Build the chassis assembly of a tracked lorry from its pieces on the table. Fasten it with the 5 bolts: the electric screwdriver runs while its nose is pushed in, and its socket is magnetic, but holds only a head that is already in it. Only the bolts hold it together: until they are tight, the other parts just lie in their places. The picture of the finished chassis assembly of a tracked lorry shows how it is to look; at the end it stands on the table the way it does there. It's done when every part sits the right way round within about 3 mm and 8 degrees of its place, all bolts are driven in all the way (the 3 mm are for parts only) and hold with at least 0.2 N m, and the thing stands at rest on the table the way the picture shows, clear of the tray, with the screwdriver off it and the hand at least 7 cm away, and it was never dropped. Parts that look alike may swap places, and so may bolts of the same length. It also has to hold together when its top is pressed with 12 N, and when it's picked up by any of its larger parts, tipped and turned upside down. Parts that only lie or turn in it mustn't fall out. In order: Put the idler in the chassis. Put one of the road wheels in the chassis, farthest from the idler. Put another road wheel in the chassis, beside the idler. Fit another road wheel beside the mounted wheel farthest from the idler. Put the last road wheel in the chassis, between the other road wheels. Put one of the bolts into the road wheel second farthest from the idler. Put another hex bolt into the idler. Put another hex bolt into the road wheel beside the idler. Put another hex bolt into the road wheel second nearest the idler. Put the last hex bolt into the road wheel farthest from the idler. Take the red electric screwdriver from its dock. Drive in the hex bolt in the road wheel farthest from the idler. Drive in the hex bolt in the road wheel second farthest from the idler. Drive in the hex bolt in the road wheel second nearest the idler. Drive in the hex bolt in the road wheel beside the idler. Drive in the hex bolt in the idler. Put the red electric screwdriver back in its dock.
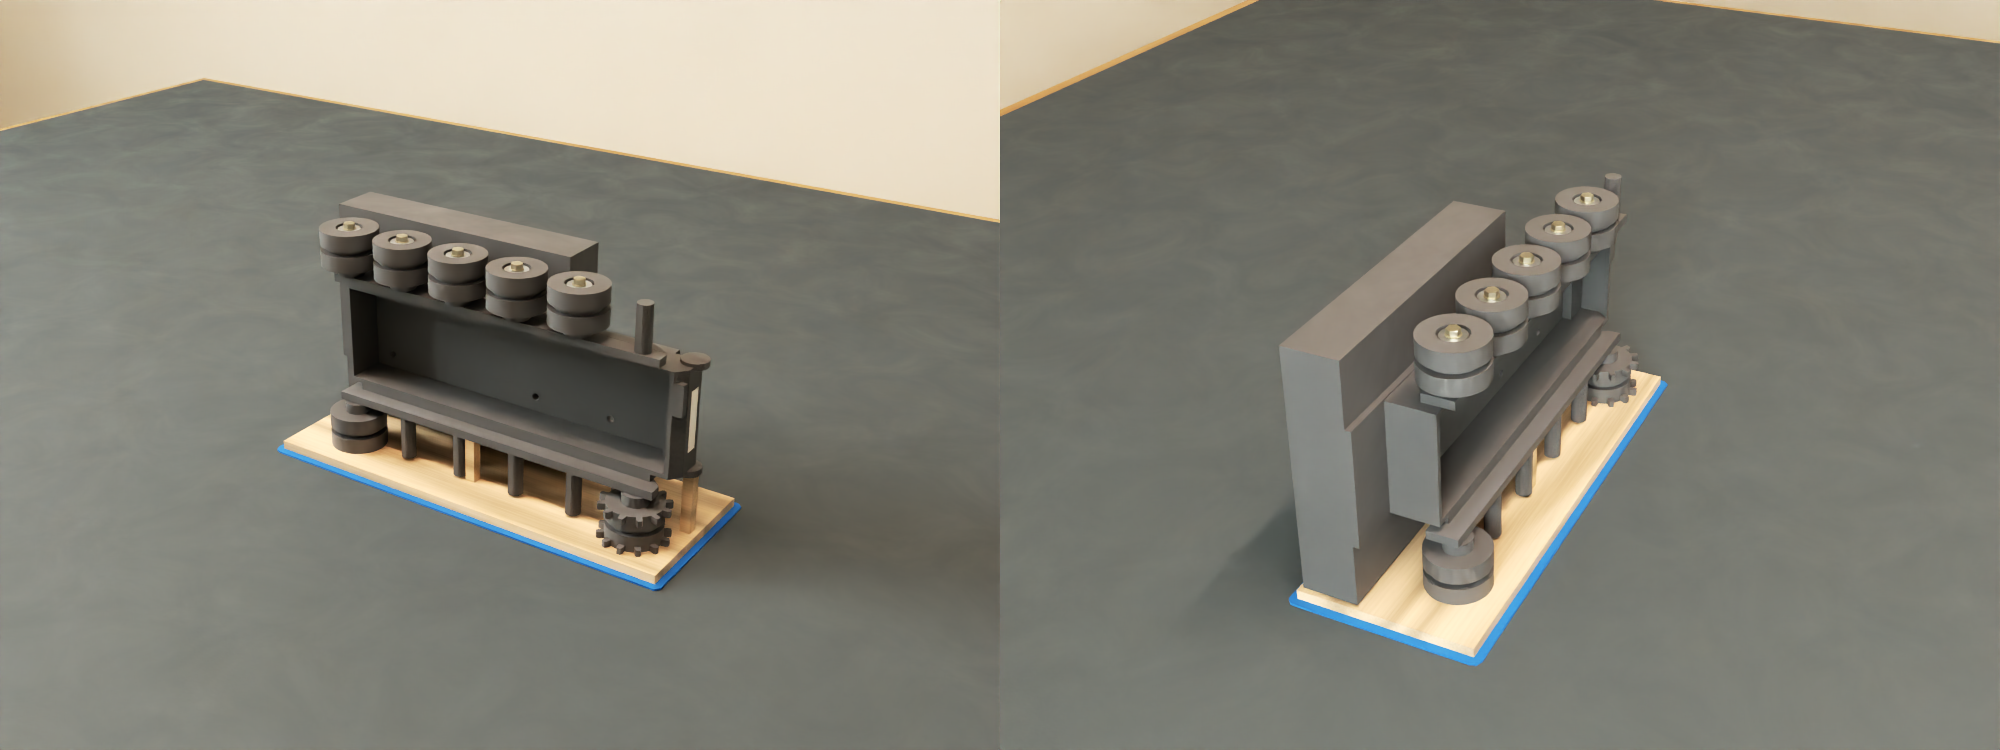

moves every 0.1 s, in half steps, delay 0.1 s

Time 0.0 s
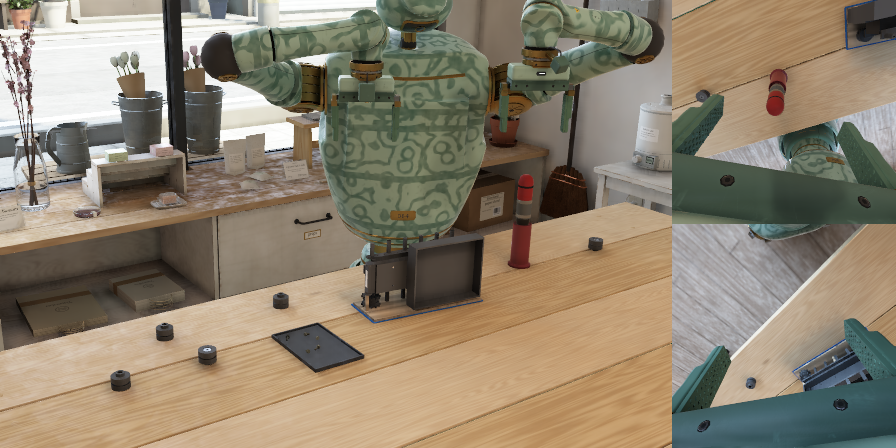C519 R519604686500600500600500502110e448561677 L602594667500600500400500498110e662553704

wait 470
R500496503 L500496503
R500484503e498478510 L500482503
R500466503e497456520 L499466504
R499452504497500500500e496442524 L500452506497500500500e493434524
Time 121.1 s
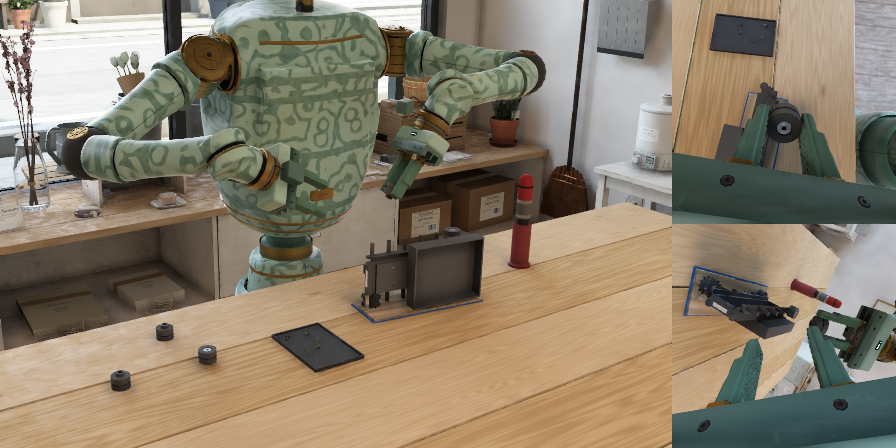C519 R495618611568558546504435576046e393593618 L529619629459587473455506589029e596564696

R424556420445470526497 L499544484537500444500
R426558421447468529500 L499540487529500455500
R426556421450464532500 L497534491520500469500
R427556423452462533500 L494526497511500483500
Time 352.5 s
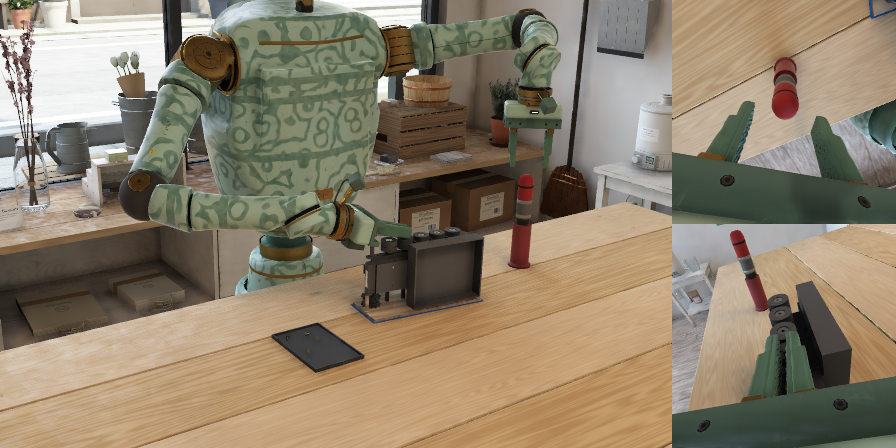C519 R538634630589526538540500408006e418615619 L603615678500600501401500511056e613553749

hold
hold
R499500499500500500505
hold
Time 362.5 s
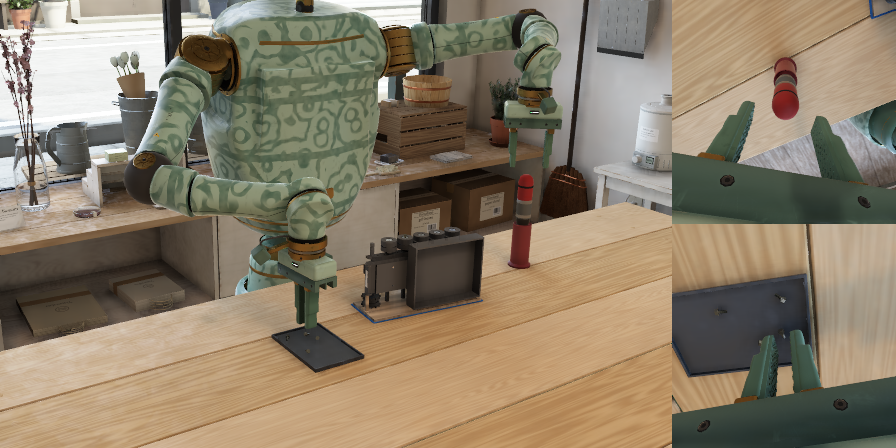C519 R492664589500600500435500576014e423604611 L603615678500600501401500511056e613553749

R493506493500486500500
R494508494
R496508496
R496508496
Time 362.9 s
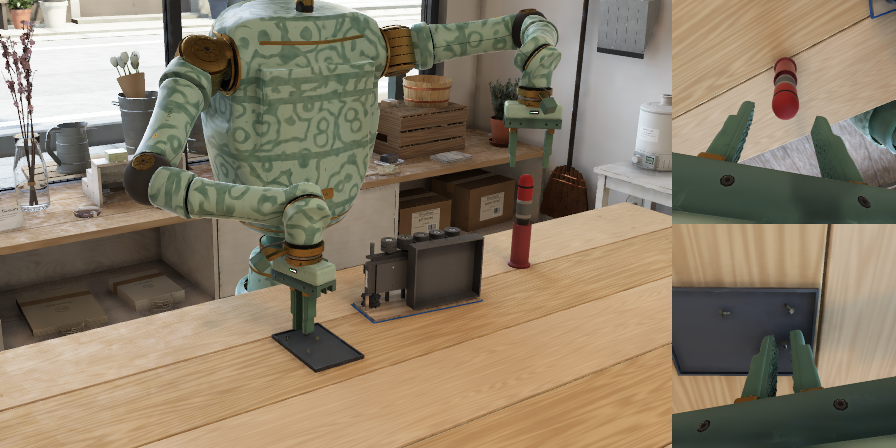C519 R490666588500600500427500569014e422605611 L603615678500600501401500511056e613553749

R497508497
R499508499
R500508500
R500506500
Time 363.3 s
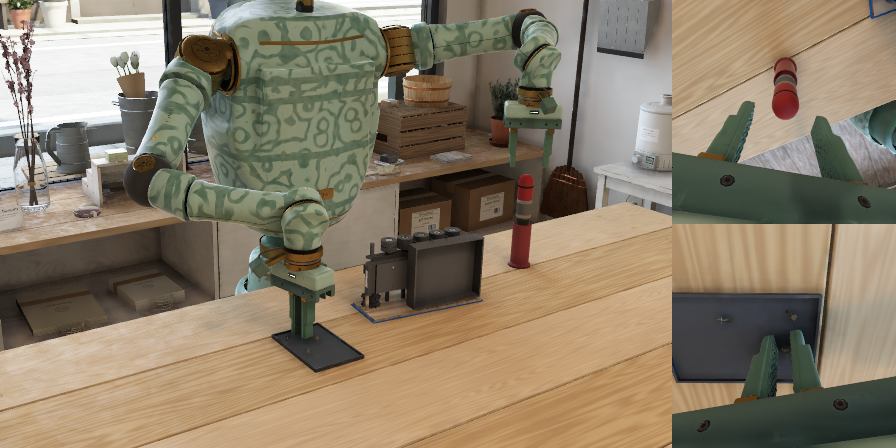C519 R490668587500600500427500569014e422606612 L603615678500600501401500511056e613553749

R500506500
R500506500
R500506500
R500500500
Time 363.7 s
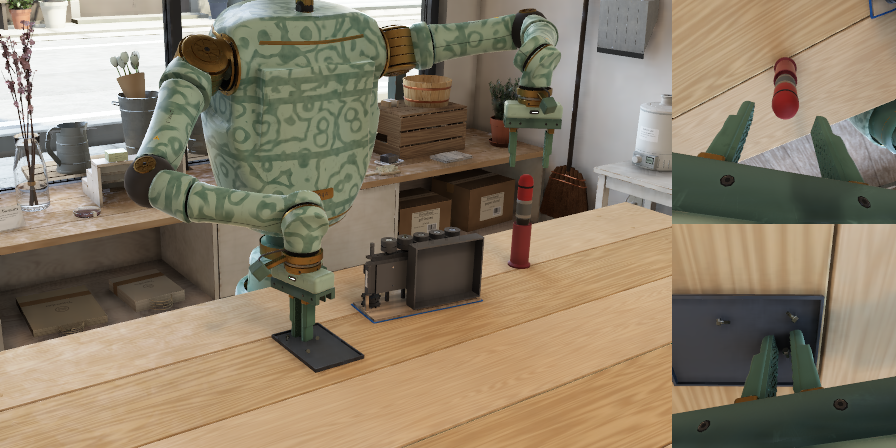C519 R490669587500600500427500569013e423606612 L603615678500600501401500511056e613553749

hold
hold
hold
hold
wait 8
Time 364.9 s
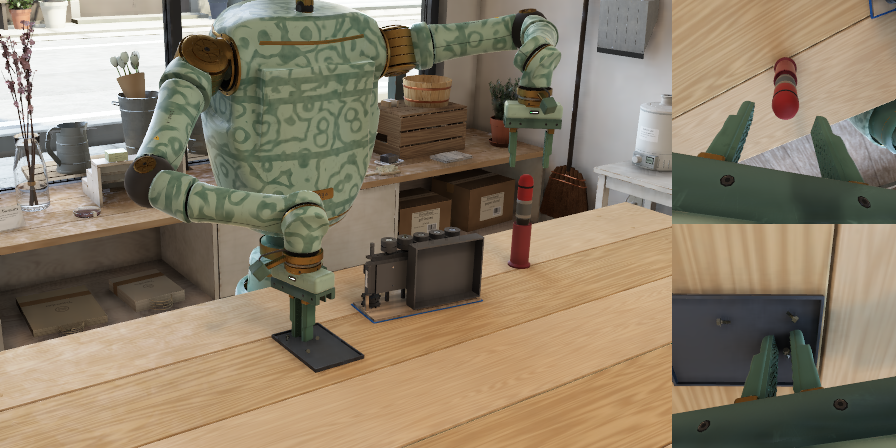C519 R490669587500600500427500569014e423606612 L603615678500600501401500511056e613553749

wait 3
R500500500500500500486
hold
R499500501
hold
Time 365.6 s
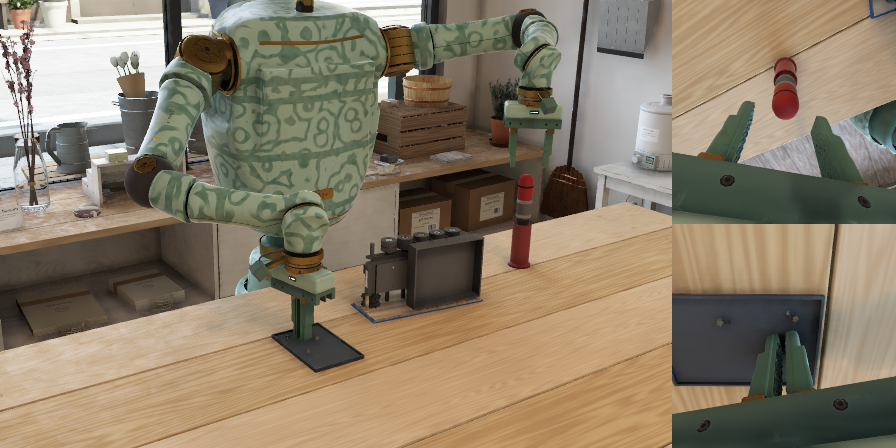C519 R490669587500600500427500569006e423606612 L603615678500600501401500511056e613553749

hold
hold
hold
hold
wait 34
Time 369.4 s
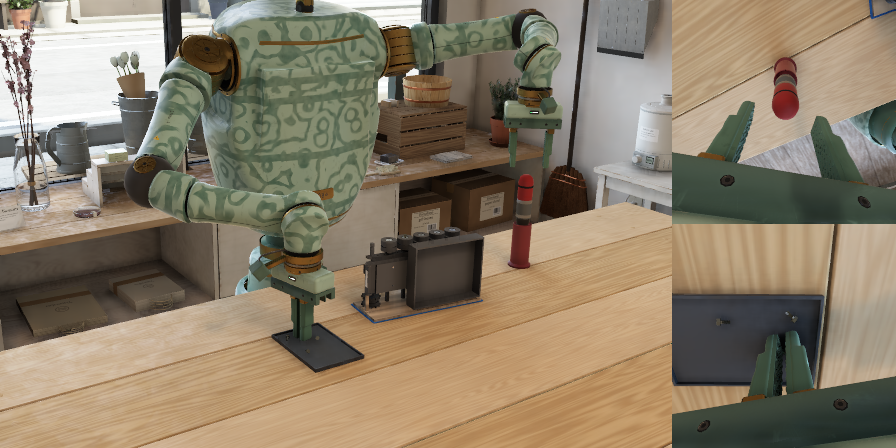C519 R490669587500600500427500569006e423606612 L603615678500600501401500511056e613553749

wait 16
R500498500
R500492500
R501484501499498499500
R506468503493492496500
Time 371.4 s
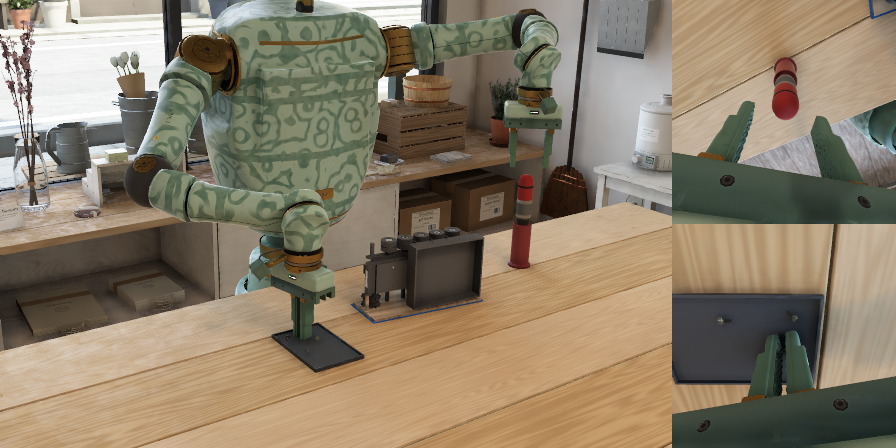C519 R490668587500600500427500569006e423606612 L603615678500600501401500511056e613553749

R510452504486482491500
R521438510475470488500
R531430517463460485500
R545430529456454484500
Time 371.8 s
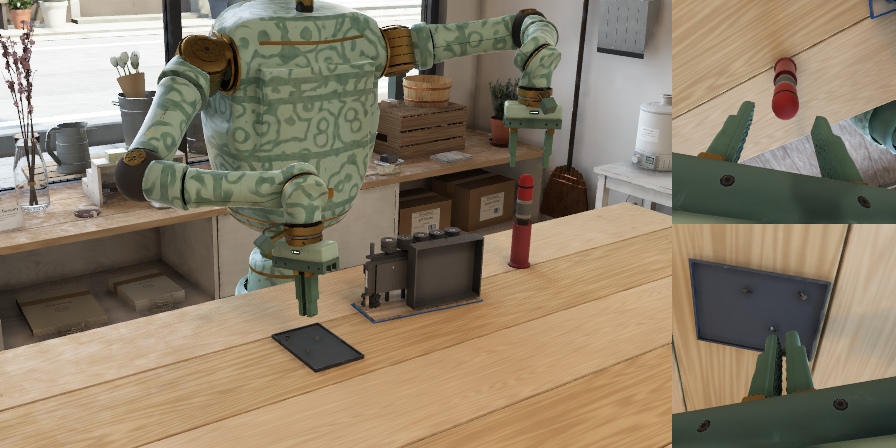C519 R494657588508599485417515554006e419603611 L603615678500600501401500511056e613553749

R555434536451452487500
R562442543446452491500
R565448549443452494500
R563452550441456497500
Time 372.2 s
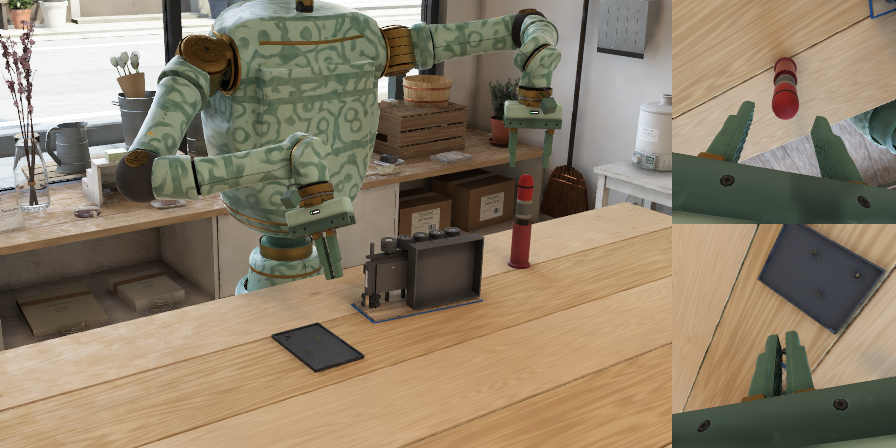C519 R506643596527586456407535512006e419604611 L603615678500600501401500511056e613553749

R563454553439458501500
R565458554436462504500
R569460556435466505500
R572462559436472506500
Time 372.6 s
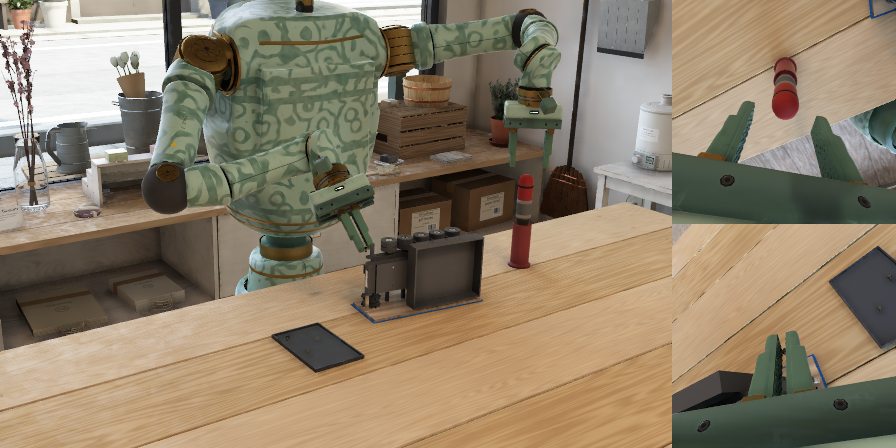C519 R520633608543560433410528468006e430609613 L603615678500600501401500511056e613553749

R574464562439476509500
R576470566449482508500
R576478569462488507500
R576488569477494503500
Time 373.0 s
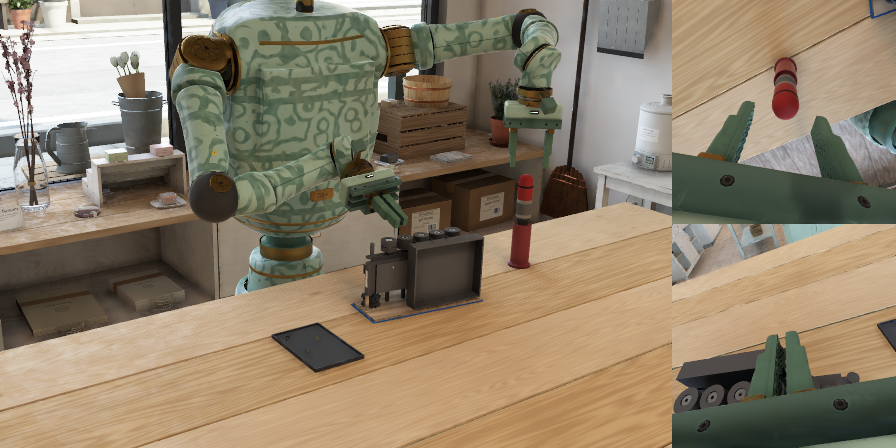C519 R536626622552532421416504446006e449615618 L603615678500600501401500511056e613553749

R577496567490496501500e590510552
R576506560
R570516552
R555524536
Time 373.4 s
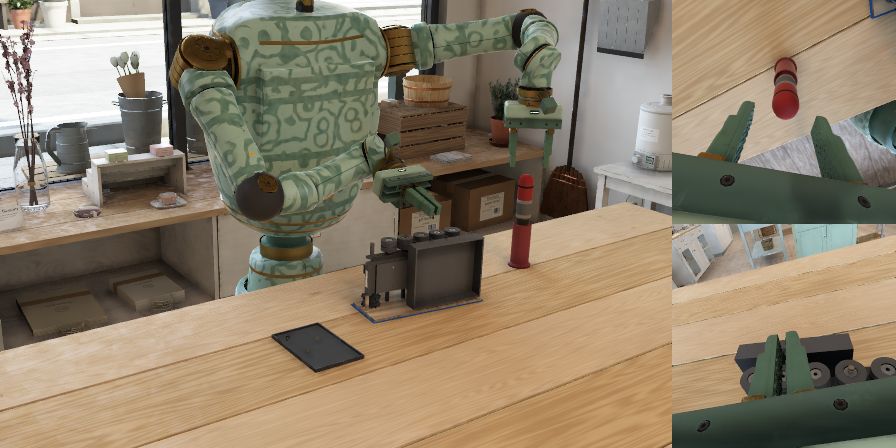C519 R555626637553526419417499445006e472618632 L603615678500600501401500511056e613553749

R541524522
R525520509
R513514502
R504508499
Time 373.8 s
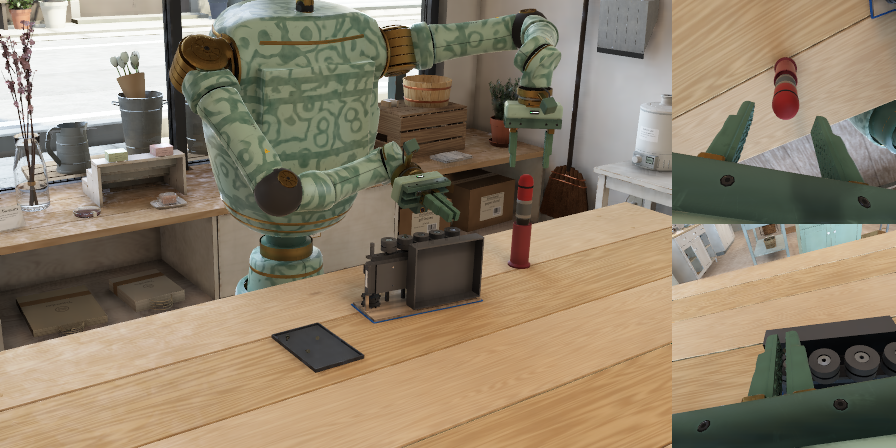C519 R561630639553527420417499445006e477617636 L603615678500600501401500511056e613553749

hold
hold
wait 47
R499502501
R499508501
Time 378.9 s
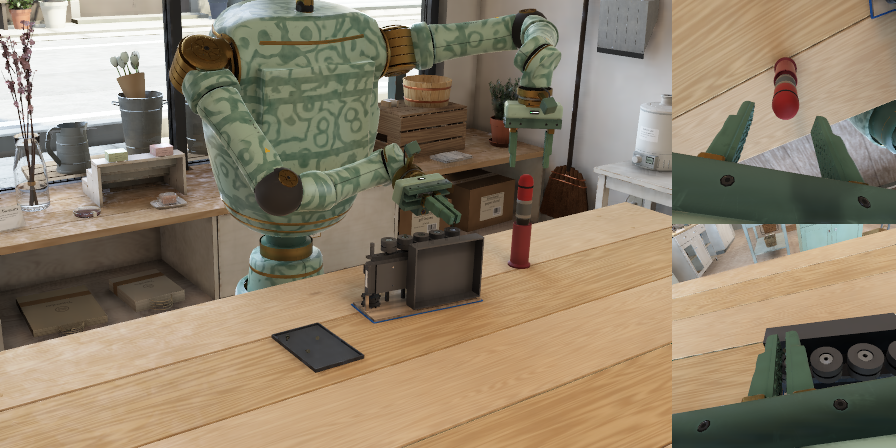C519 R562631639553527420417499444006e477617636 L603615678500600501401500511056e613553749

R497510500
R497508500
R499506501
R500504500
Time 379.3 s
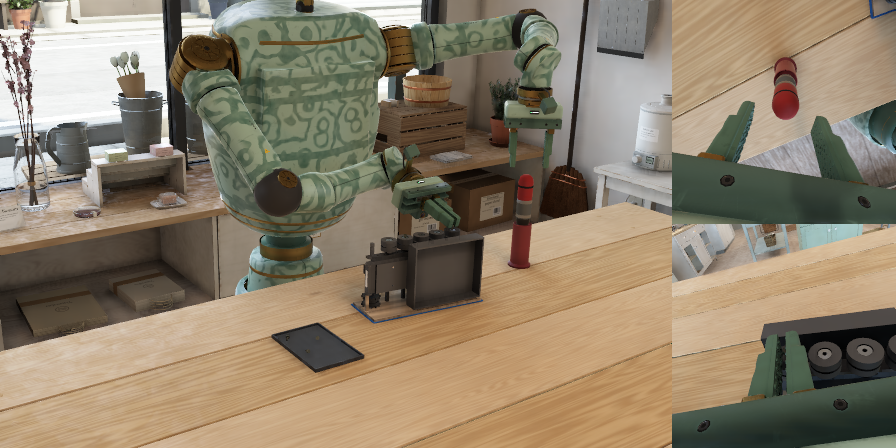C519 R561633639553527420417499444006e477618636 L603615678500600501401500511056e613553749

hold
R500500500
R499502501
R499504501
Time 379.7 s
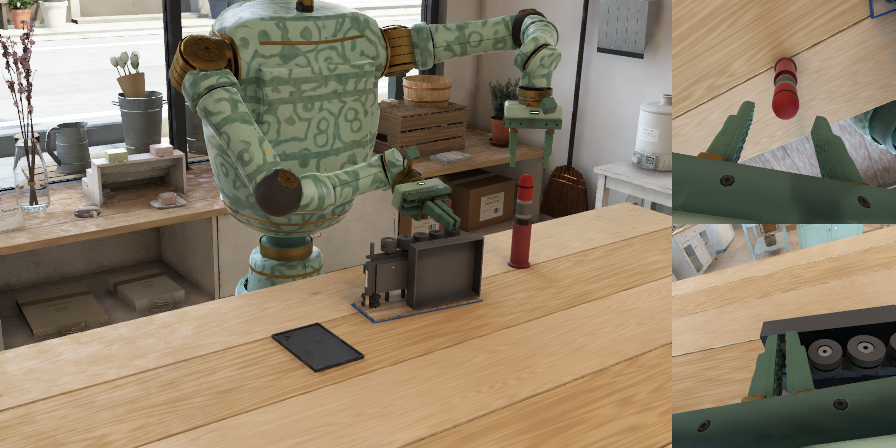C519 R561634639553527420417499444006e477618636 L603615678500600501401500511056e613553749

hold
R499504501
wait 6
R499502501
hold
hold
hold
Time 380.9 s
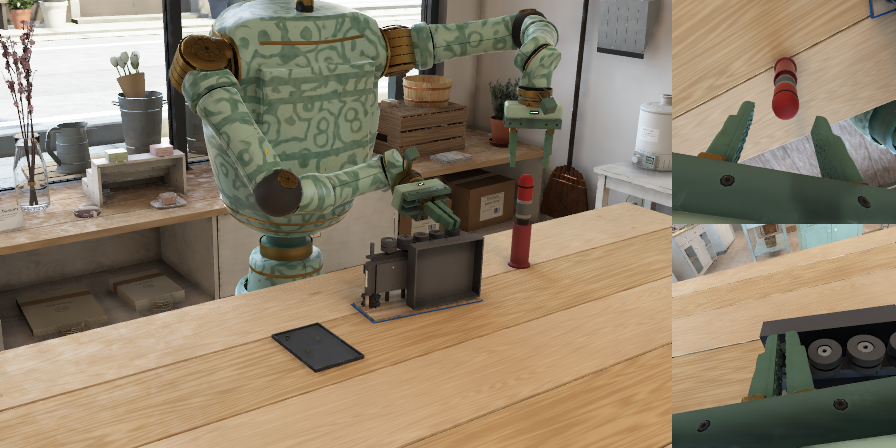C519 R561634639554526420417499444006e477618636 L603615678500600501401500511056e613553749

hold
hold
hold
Re458570563
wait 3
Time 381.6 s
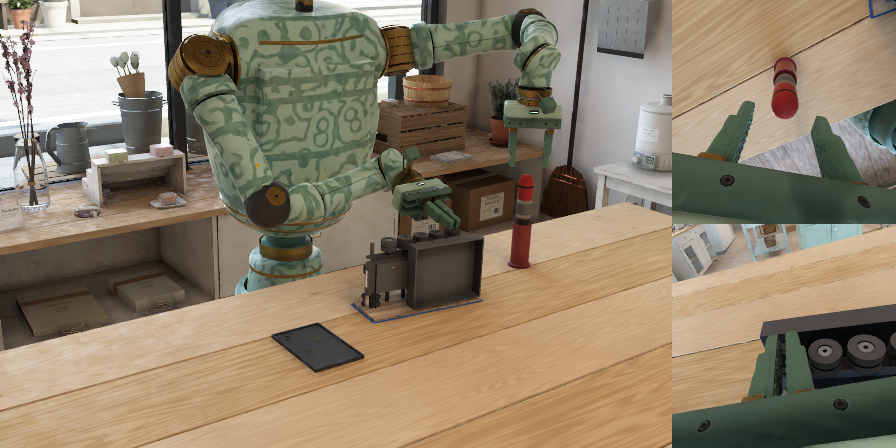C519 R561634639553526420417499444006e472626644 L603615678500600501401500511056e613553749

R499502501
hold
hold
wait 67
R499502501500500500508
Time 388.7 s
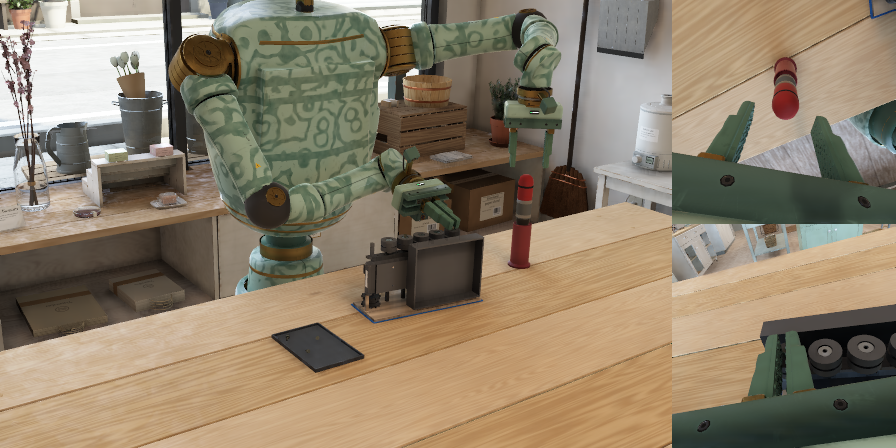C519 R561634639554526420417499444006e471626644 L603615678500600501401500511056e613553749

hold
hold
hold
R500502500501500501514
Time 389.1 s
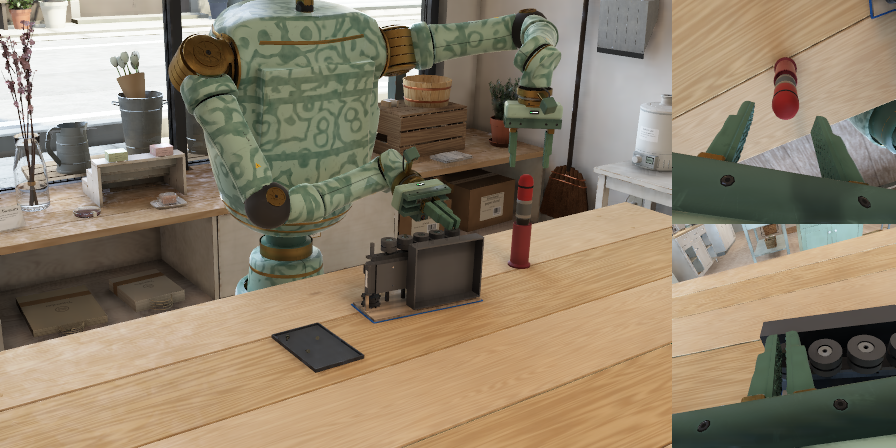C519 R561634639554526420417499444006e471626644 L603615678500600501401500511056e613553749

R500502500501500501503
hold
hold
R497500500500500500505
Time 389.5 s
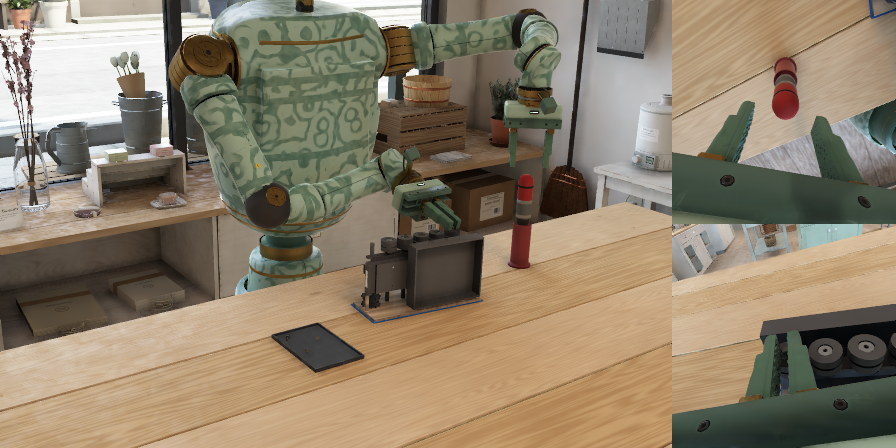C519 R562634639553527420417499444009e472626644 L603615678500600501401500511056e613553749

hold
hold
hold
hold
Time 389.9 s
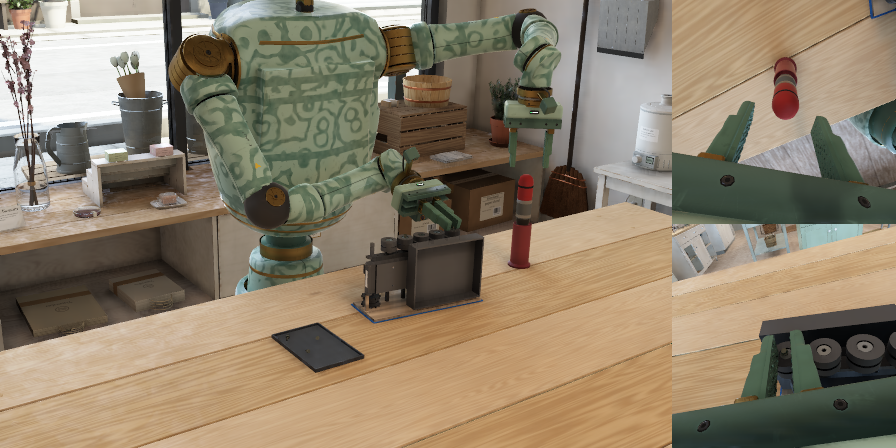C519 R561634639554527420417499444014e471627644 L603615678500600501401500511056e613553749

R499498501
R499494501
R497488503
R494482503
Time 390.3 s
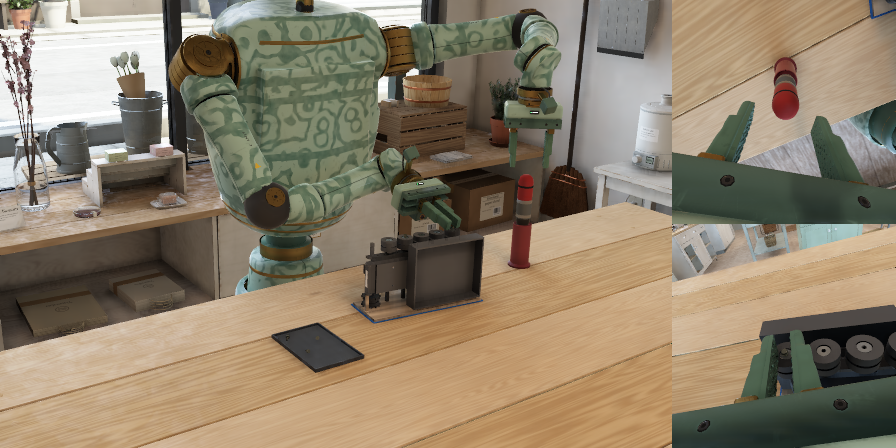C519 R561633639553527420417499444014e471627644 L603615678500600501401500511056e613553749

R492474500
R482470493
R468468478
R451472464
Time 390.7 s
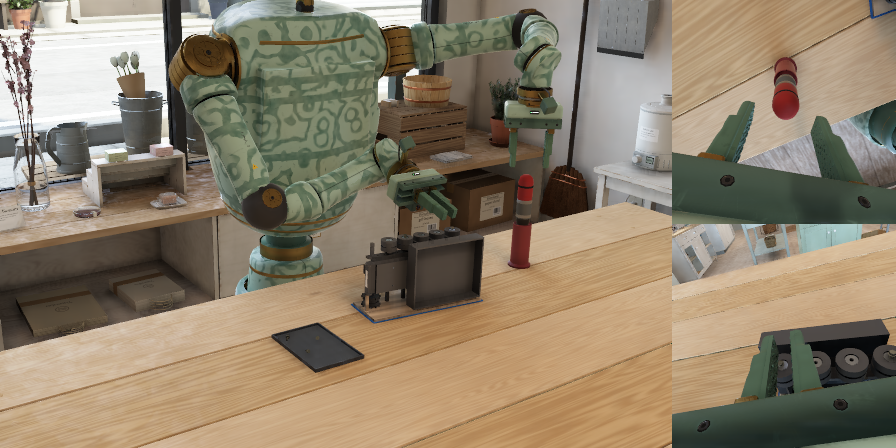C519 R558628638554527420417499444014e470627643 L603615678500600501401500511056e613553749

R435482448
R427494437
R426506433e417486441
R427514431503502500500
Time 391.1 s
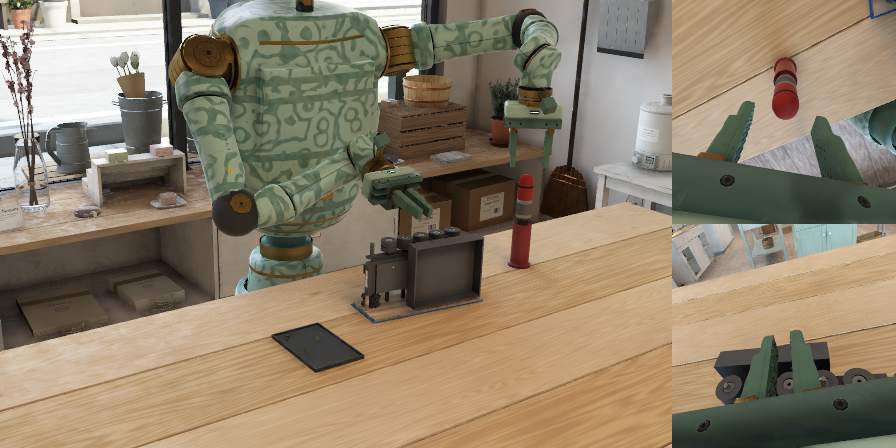C519 R544625627554527420417499444014e457627634 L603615678500600501401500511056e613553749

R426522433510502504500
R427530437520504509500
R428536438535506513500e423474470
R430542440548508517500
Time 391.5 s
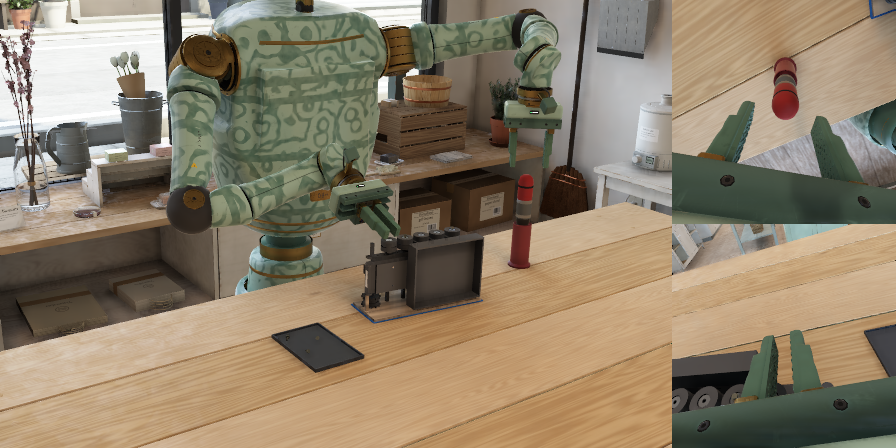C519 R528631612551538423416502445014e438622624 L603615678500600501401500511056e613553749

R430546446558510522500
R431552450563514525500
R433554451565516526500e465460473
R437556453563516528500
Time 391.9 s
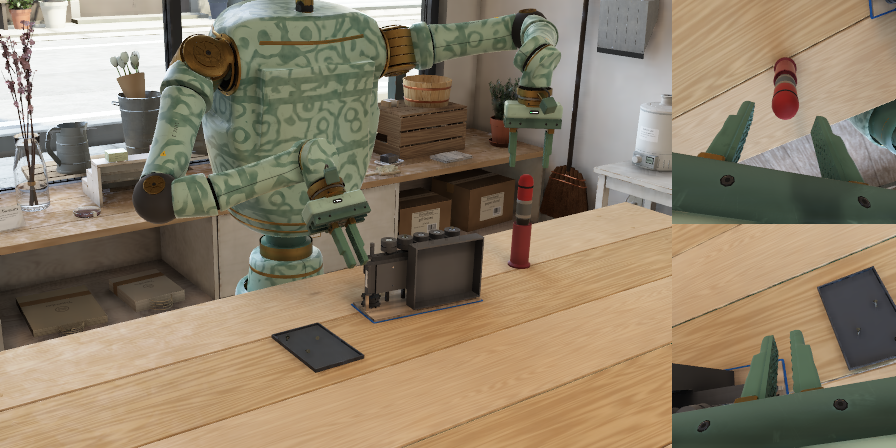C519 R513642600536575445411510456014e424616618 L603615678500600501401500511056e613553749

R441556457561516530500
R447556460558518530500
R456554467552516527500
R468550476542512523500
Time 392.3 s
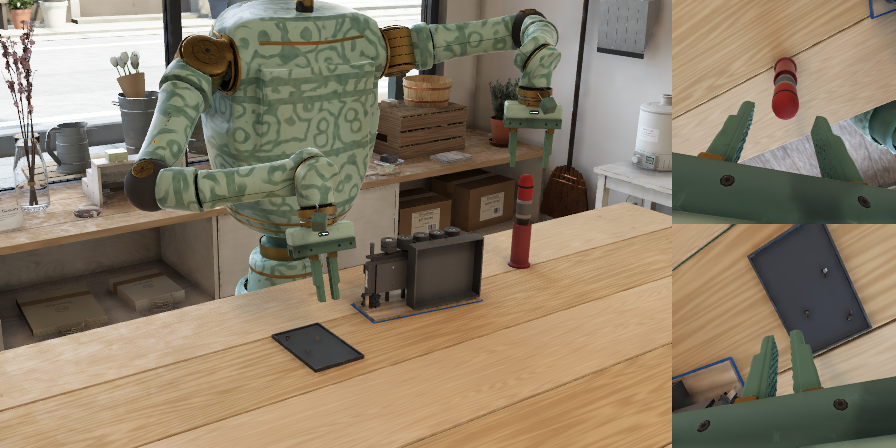C519 R501654590512597480404506472014e422608613 L603615678500600501401500511056e613554749

R478542483528510517500
R486532489515506510500
R493520493507502504500
R497510497503502503500
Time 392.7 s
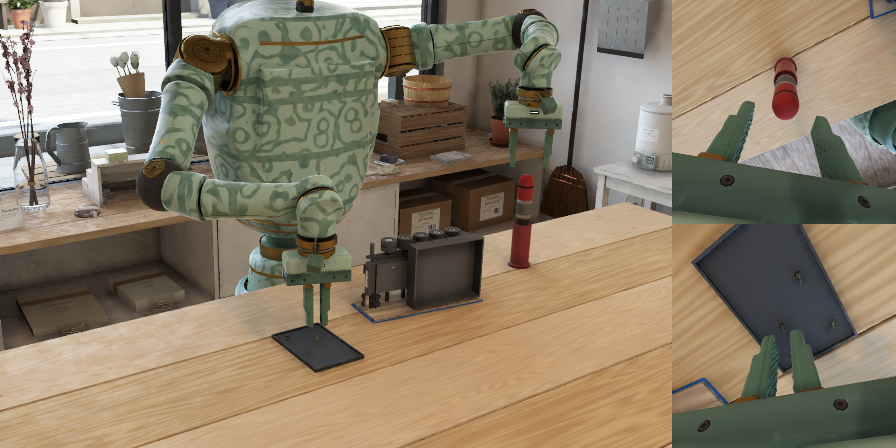C519 R496663587500600499402500478014e428608612 L603615678500600501401500511056e613554749

hold
R500500500
hold
hold
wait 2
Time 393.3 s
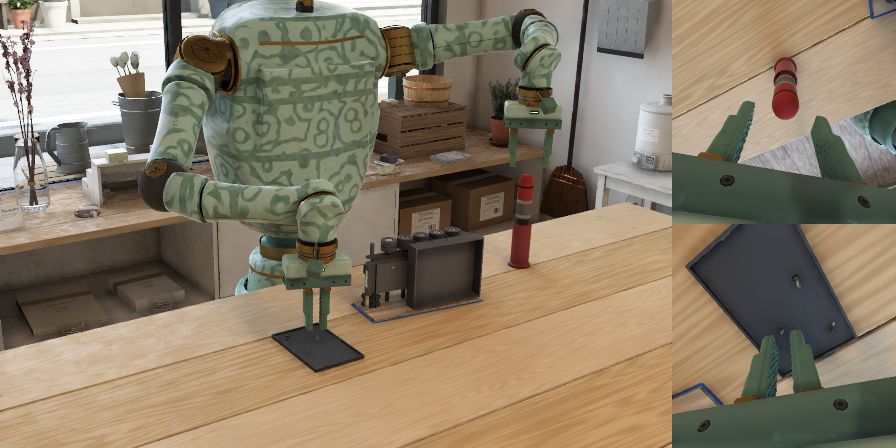C519 R496664586500600500402500479014e429608612 L603615678500600501401500511056e613554749

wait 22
R500500497500504500500
R501502493500510500500
R503504492500510500500
R503506492
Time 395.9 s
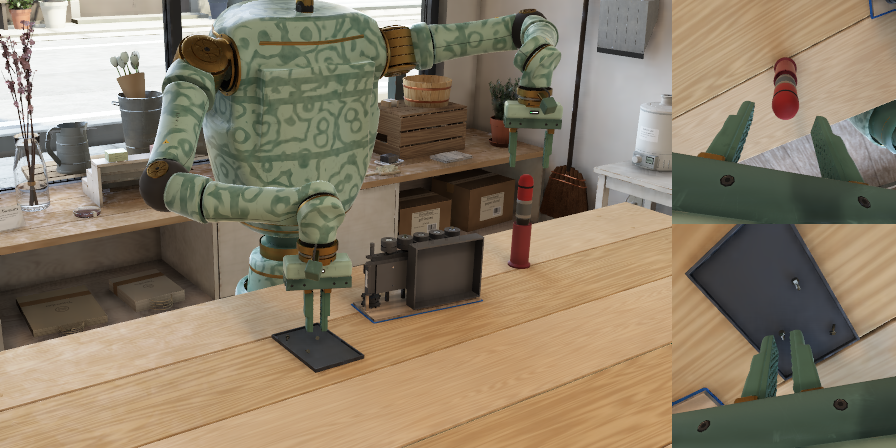C519 R497664585499600500401499483014e429608612 L603615678500600501401500511056e613554749

R501506493
R501506493
R503508494
R503508497
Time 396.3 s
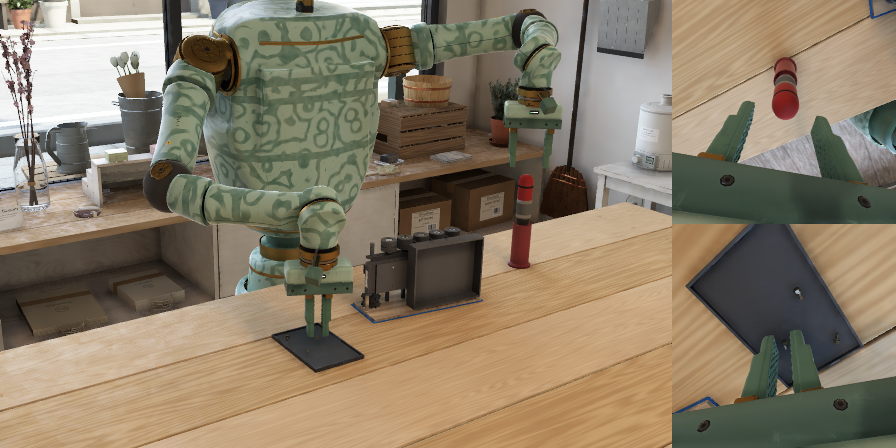C519 R497666583499600500401499484014e431608612 L603615678500600501401500511056e613554749

R500508500
R500506500
R500506500
R499506499
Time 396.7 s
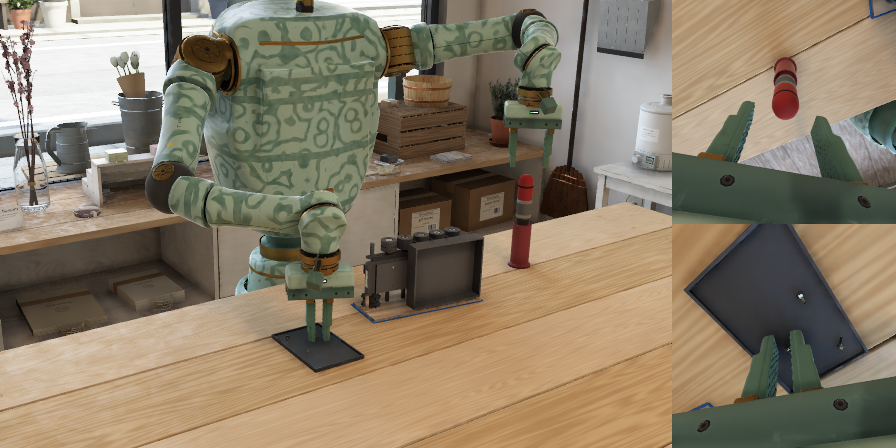C519 R498668583499600500401499484014e432609613 L603615678500600501401500511056e613554749

R499508499
hold
R500500500
hold
hold
R499500501
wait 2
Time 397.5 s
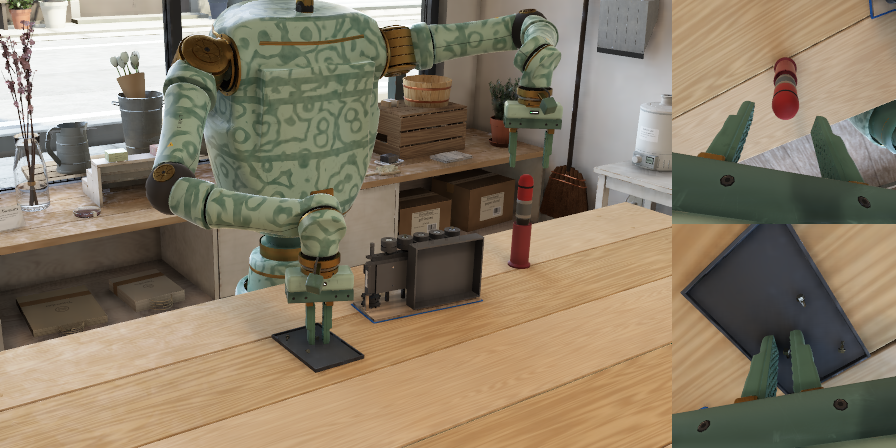C519 R497669583500600500401500484014e432610613 L603615678500600501401500511056e613554749

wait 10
R500500500500500500486
hold
R499500501
hold
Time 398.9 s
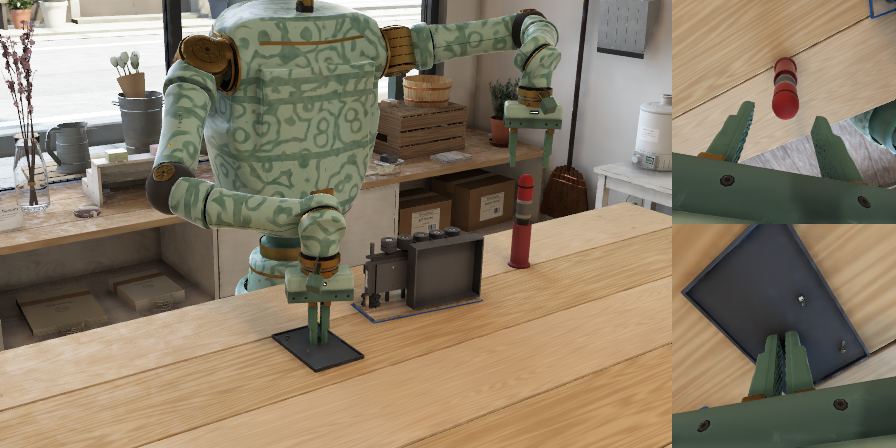C519 R497669583500600500401500484006e432610613 L603615678500600501401500511056e613554749

hold
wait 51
R500494500499500499500
R500484500
R504468504492496494500
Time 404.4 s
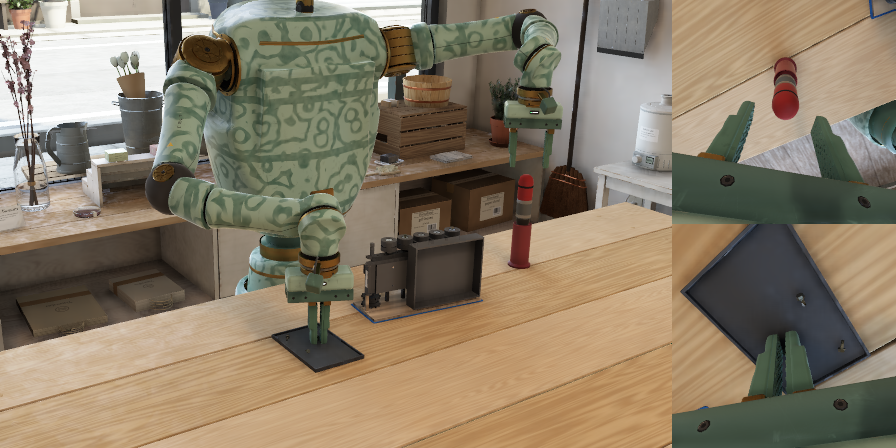C519 R497669583500600500401500484006e431609613 L603615678500600501401500511056e613554749

R515450510480492488500
R528436520468488481500
R539426532456484476500
R549426544448480473500
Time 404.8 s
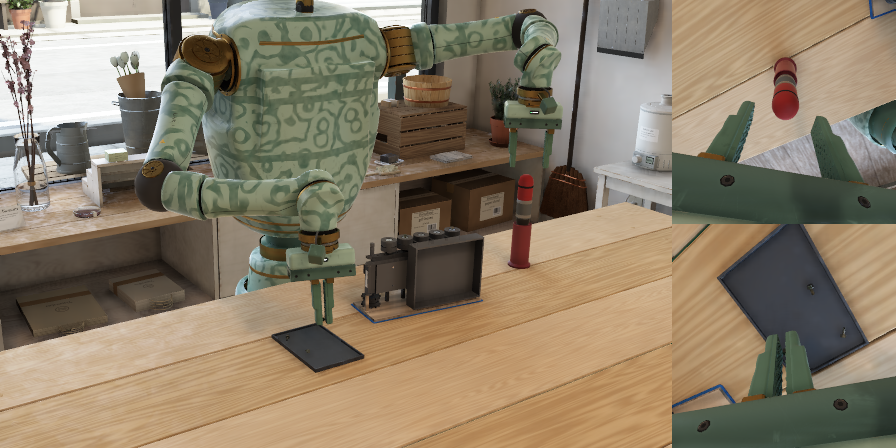C519 R502656586511598481403507476006e424608613 L603615678500600501401500511056e613554749

R557430556441480471500
R564434563437480472500
R567438569435482474500
R570442571435484474500
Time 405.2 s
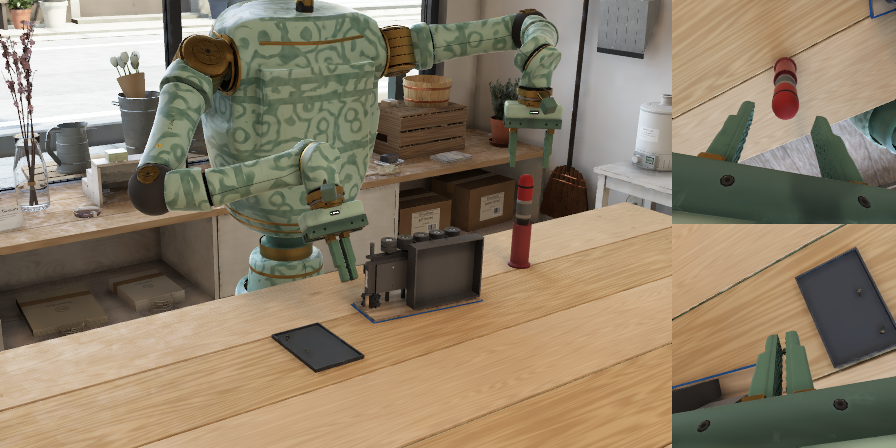C519 R513643596532580449409511460006e424612615 L603615678500600501401500511056e613554749

R573444571437486475500
R573450574444490480500
R571456579451492484500
R571464579465494490500
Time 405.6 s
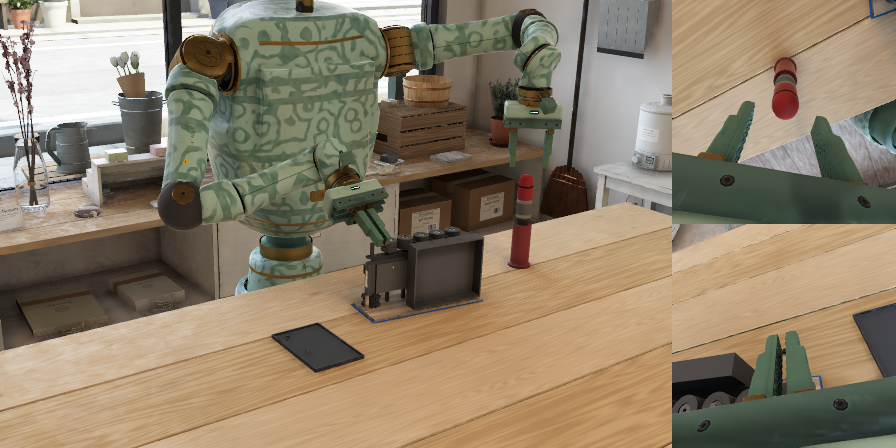C519 R530630614550540423416504447006e441623624 L603615678500600501401500511056e613554749

R574474579479498493500
R571490570
R567506563497498500500
R555518547
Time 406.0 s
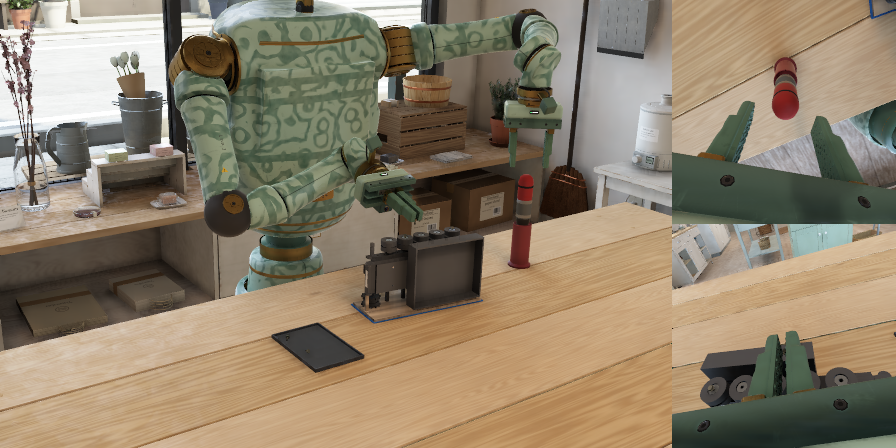C519 R546626629553527419416500445006e460628636 L603615678500600501401500511056e613553749

R541522530
R525522514
R511516506
R504508501
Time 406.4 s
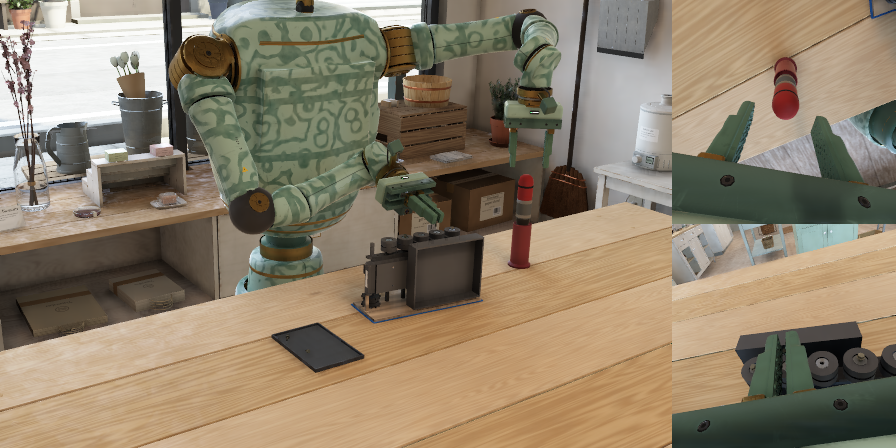C519 R553630635553527420417499445006e465628640 L603615678500600501401500511056e613554749

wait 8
R499500501
hold
hold
hold
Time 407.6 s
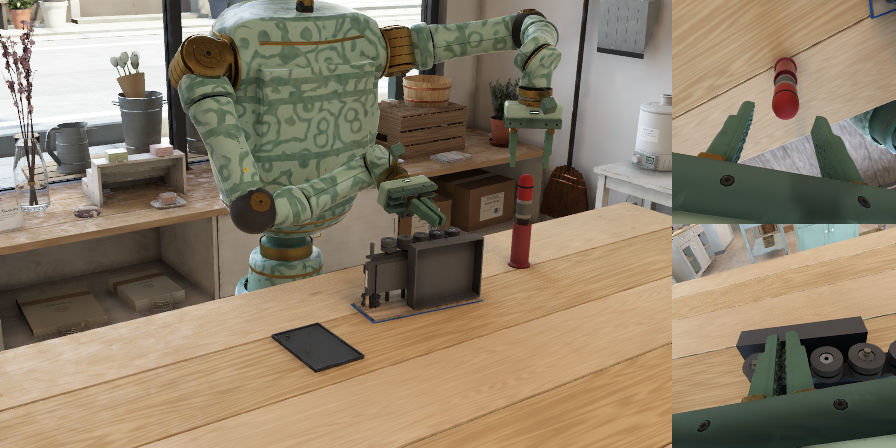C519 R554631635553527420417500444006e465628640 L603615678500600501401500511056e613554749

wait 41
R497504500
R497510500
R497510500
R499506501
R499504501
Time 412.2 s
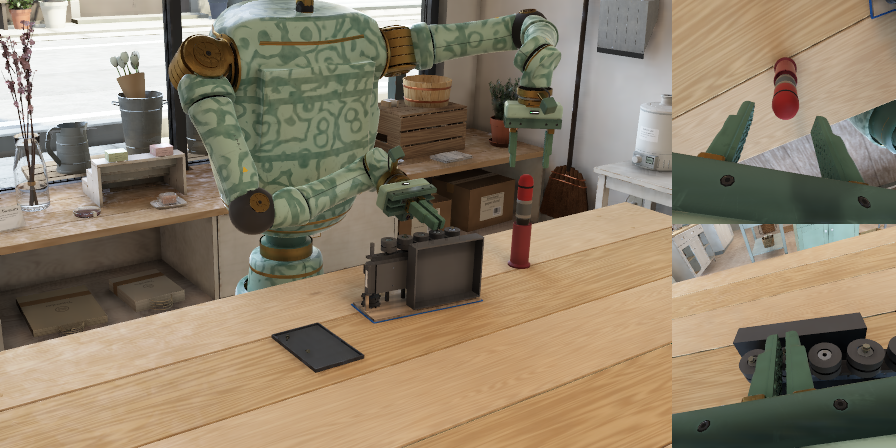C519 R554633635553527420417500445006e464628640 L603615678500600501401500511056e613554749

R500502500
hold
R501500501
R500502503
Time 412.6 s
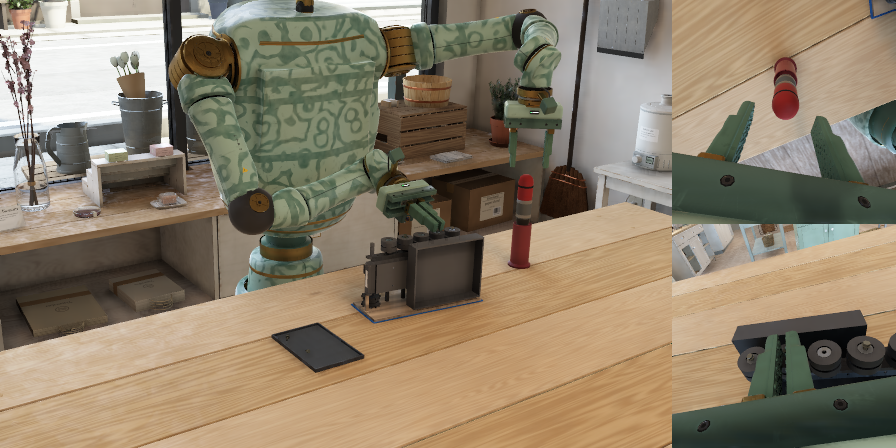C519 R554634635553527420417499444006e464628640 L603615678500600501401500511056e613554749

R499504501
hold
R497502500
hold
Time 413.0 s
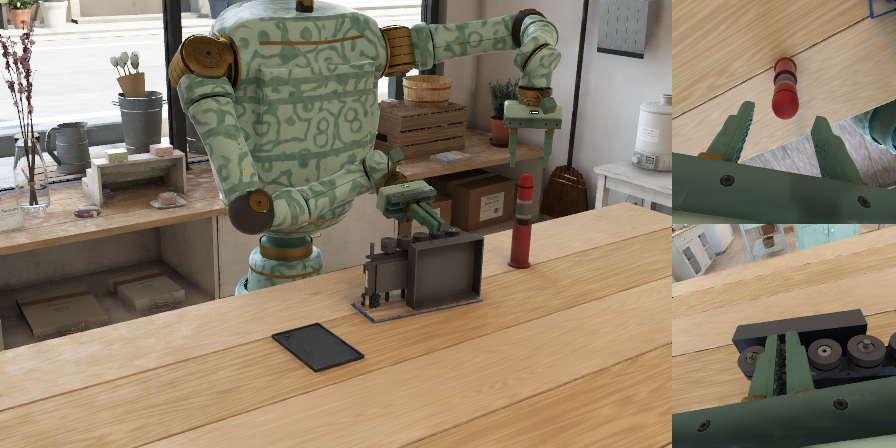C519 R554634635554526420417500444006e464628640 L603615678500600501401500511056e613554749

hold
R500504500
hold
R500502500
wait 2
